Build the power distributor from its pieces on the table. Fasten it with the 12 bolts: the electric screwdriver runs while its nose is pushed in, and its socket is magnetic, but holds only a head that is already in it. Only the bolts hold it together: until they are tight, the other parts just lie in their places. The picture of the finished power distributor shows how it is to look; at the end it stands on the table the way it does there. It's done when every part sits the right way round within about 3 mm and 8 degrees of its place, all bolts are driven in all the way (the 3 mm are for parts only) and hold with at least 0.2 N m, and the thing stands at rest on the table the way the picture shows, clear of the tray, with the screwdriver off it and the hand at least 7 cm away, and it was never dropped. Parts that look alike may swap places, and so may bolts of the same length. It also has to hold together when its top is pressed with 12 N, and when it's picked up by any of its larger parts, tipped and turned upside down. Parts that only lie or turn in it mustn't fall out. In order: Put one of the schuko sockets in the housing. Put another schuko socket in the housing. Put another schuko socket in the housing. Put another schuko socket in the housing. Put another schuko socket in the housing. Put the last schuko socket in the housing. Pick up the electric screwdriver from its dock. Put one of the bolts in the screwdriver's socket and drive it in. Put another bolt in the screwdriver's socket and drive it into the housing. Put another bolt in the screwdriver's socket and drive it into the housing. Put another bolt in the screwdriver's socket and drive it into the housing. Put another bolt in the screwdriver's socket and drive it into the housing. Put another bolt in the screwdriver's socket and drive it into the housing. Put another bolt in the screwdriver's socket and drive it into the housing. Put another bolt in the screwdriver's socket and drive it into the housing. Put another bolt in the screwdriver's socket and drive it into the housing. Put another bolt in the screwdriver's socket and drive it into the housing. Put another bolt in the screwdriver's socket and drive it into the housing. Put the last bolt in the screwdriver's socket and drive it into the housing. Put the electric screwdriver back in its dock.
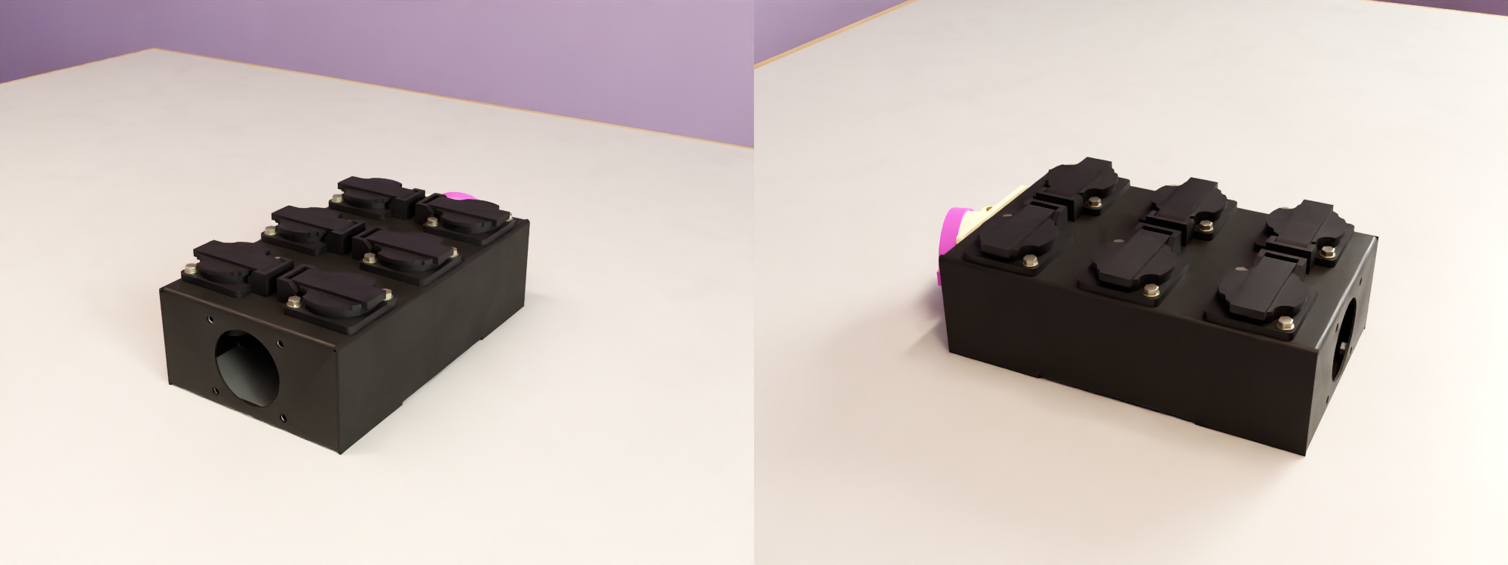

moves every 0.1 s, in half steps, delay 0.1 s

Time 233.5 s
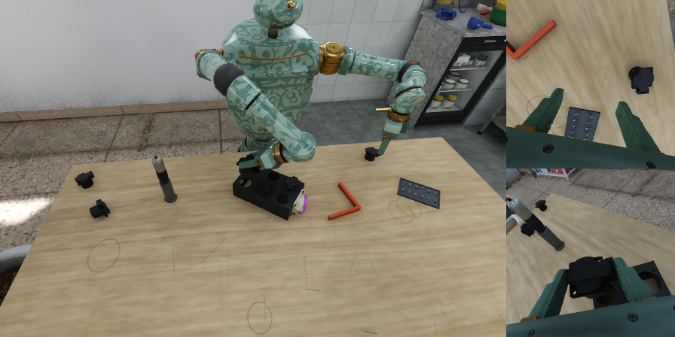C546 R497660410423556532550520584062e487593425 L624657427497600500550502586071e658617489

R500554500
R500546500
R500536500
R501518502
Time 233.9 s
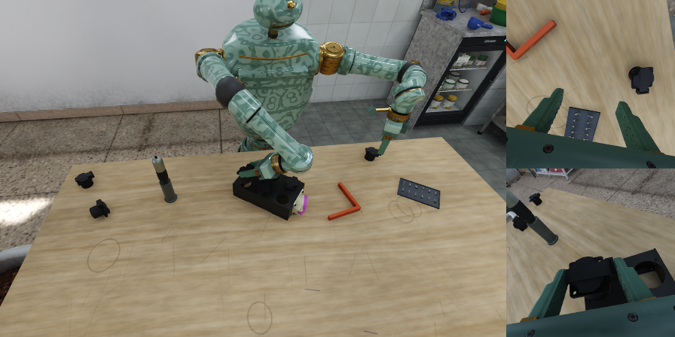C546 R497670410424556532550520584062e487601424 L624657427497600500550502586071e658617489

hold
R498498501
hold
hold
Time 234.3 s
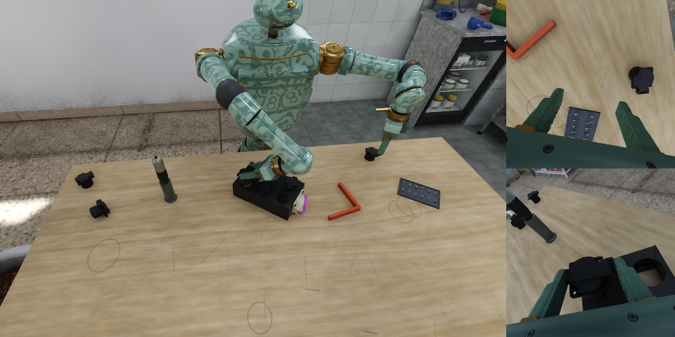C546 R497671410424556532550520585062e487602424 L624657427497600500550502586071e658617489

hold
hold
hold
hold
R501500502
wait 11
R501502502
R501506502
R501506502500502500500
R501506502
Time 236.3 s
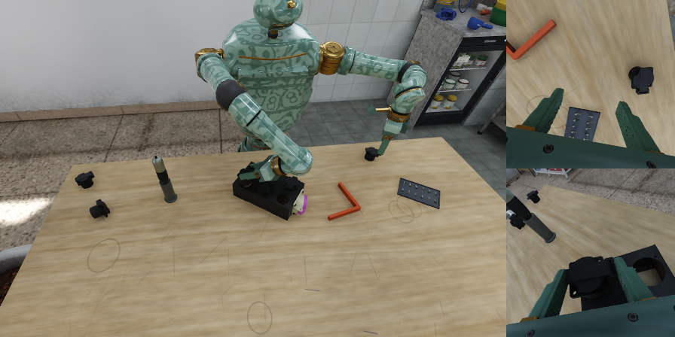C546 R497672410424556532550520584062e487603424 L624657427497600500550502586071e658617489

hold
R498502501
R498502501
R498504501
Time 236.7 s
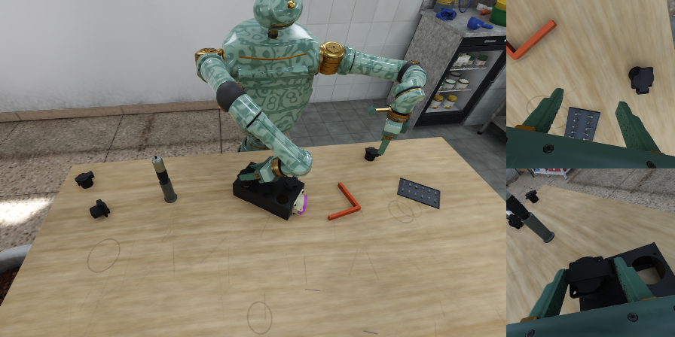C546 R497673410424556532550520584062e487604424 L624657427497600500550502586071e658617489

hold
R501502502
R501502502
R501504502
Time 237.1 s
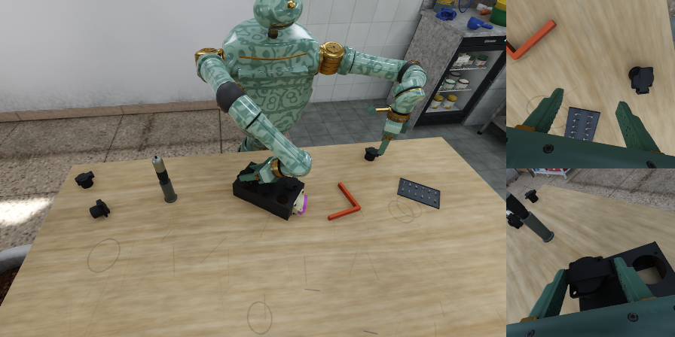C546 R497674410424556532550520584062e487604424 L624657427497600500550502586071e658617489

hold
R501502502502500499500
hold
R501502502505498496500
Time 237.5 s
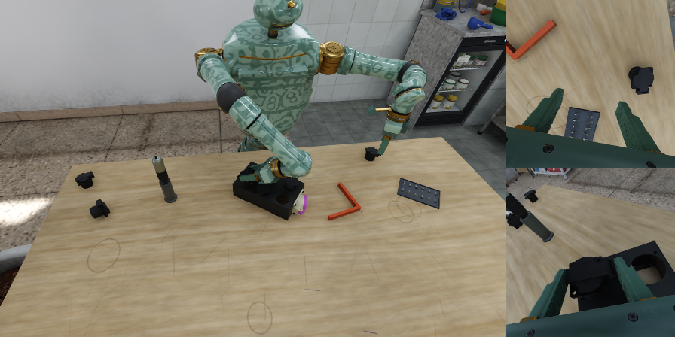C546 R497674410424556533550520584062e488605424 L624657427497600500550502586071e658617489

R500502500509498494500
R500502500510500494500
R500502500510500494500
R497502499512500491500
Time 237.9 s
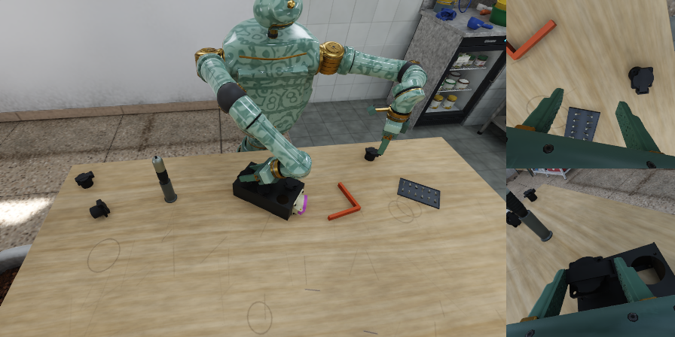C546 R497674410425556535551514585062e488605424 L624658427497600500550502586071e658617489

R497500499513500490500
R499498498512500491500
R499498498510500494500
R497500499509500494500
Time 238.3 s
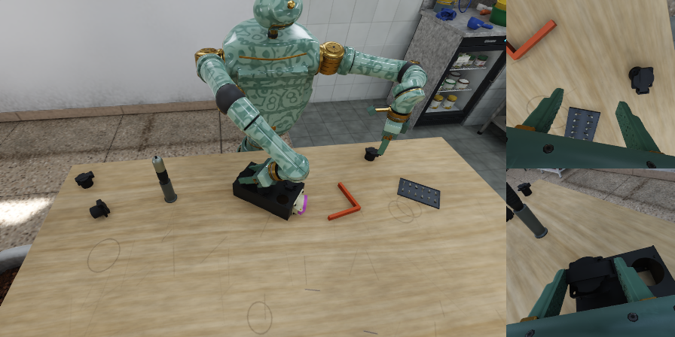C546 R496674409428557540551505586062e487606423 L624657427497600500550502586071e658617489

R500500500505500496500
R500500500
hold
hold
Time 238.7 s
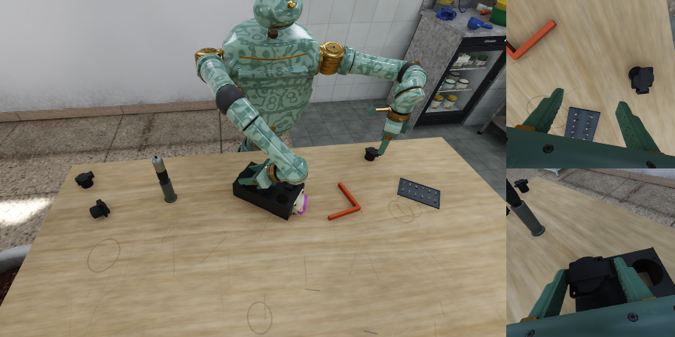C546 R496674409429557542551501586062e487606423 L624657427497600500550502586071e658617489

Re512488502
hold
R501500502
R501502502
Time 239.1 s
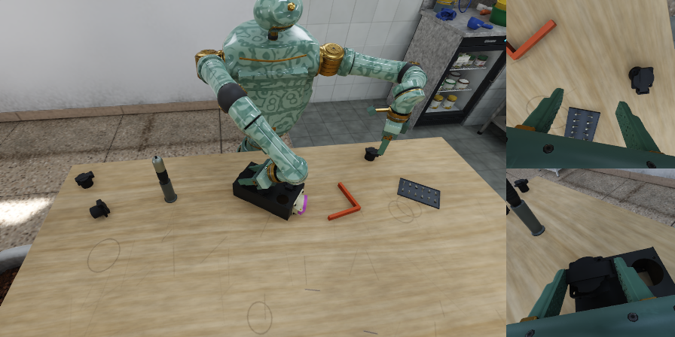C546 R496675409429557541551501586062e488605423 L624657427497600500550502586071e658618489

R501506502
R500506500
R500506500
R501506502
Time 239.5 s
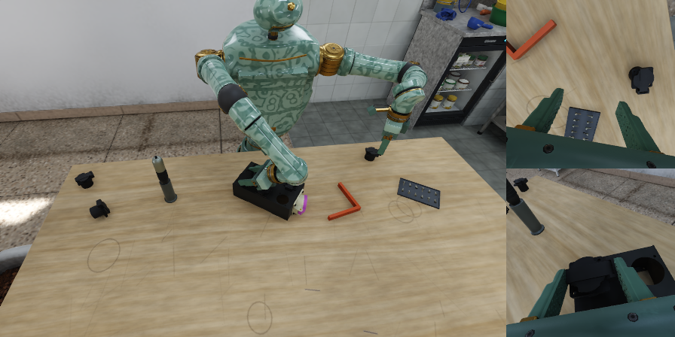C546 R496676409429557542551501586062e488606423 L624657427497600500550502586071e658618489

R501506502
R501506502
R500506500
R500506500
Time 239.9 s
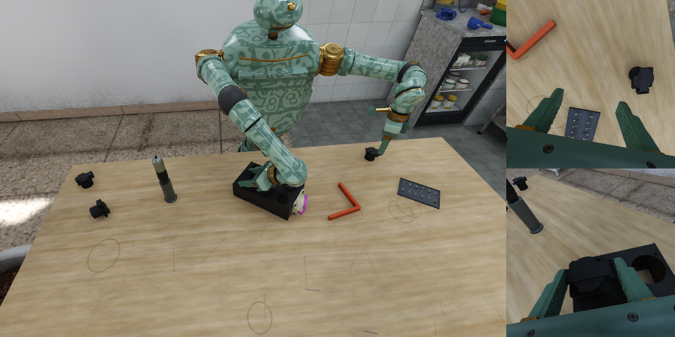C546 R496677409429557541551501586062e488607423 L624657427497600500550502586071e658618489

R501506502
R501506502
R501506502
R500506500
